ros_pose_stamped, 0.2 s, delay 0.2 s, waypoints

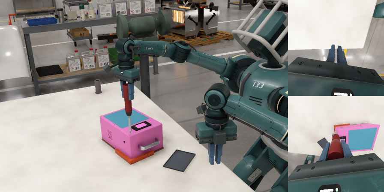R 601 -132 318, 2 2 -100, 50 -87 -1, 34. L 421 340 266, 0 -1 -100, -100 9 0, 9. Base. Camera 792 1140 833, -19 -91 -38, -97 22 -5
right_pose: {position: {x: 0.6010, y: -0.1316, z: 0.3181}, orientation: {x: -0.966, y: -0.259, z: -0.015, w: 0.008}}
right_gripper: {position: 0.0340}
left_pose: {position: {x: 0.4207, y: 0.3403, z: 0.2664}, orientation: {x: 0.673, y: -0.739, z: 0.003, w: 0.001}}
left_gripper: {position: 0.0086}
base: {forward: 0.0000, left: 0.0000, turn_left: 0.000}

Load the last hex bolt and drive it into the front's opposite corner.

right_pose: {position: {x: 0.6032, y: -0.1301, z: 0.3180}, orientation: {x: -0.964, y: -0.263, z: -0.019, w: 0.005}}
right_gripper: {position: 0.0003}
left_pose: {position: {x: 0.4212, y: 0.3410, z: 0.2654}, orientation: {x: 0.673, y: -0.740, z: 0.005, w: 0.004}}
left_gripper: {position: 0.0093}
base: {forward: 0.0000, left: -0.0001, turn_left: 0.000}
